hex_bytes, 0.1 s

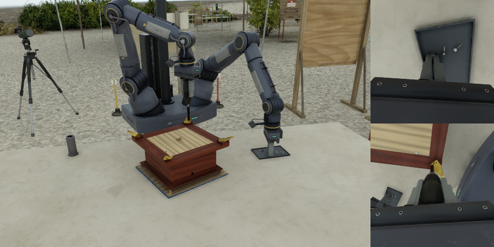R -1 371 1282, 0 100 0, -72 0 70, 31. L 358 644 1227, 1 100 0, 6 0 100, 2. Base. Camera 659, -1 37 93, 100 3 0

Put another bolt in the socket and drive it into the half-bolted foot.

80280980480E804803CE1800800800800800800FB4800800800
